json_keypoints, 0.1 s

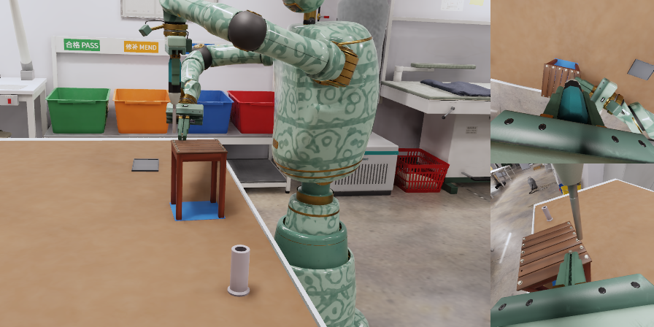R 465 91 214, 15 85 -50, 99 -17 1, 2. L 492 120 382, -1 0 -100, 2 -100 0, 34. Base. Camera 620 1620 588, -21 -94 -28, -98 21 5
{"right": {"points": [446.8, -11.7, 273.8, 454.5, 92.7, 214.1, 475.8, 89.0, 214.4]}, "left": {"points": [493.0, 119.5, 502.0, 492.9, 92.5, 382.0, 491.7, 146.5, 382.0]}, "base": [0.0, 0.0, 0.000]}

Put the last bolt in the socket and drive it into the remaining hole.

{"right": {"points": [448.6, -14.5, 282.4, 456.6, 89.7, 222.6, 476.3, 86.3, 222.8]}, "left": {"points": [492.4, 116.2, 517.4, 491.8, 106.2, 397.4, 491.7, 126.2, 397.4]}, "base": [0.0, -0.1, 0.000]}
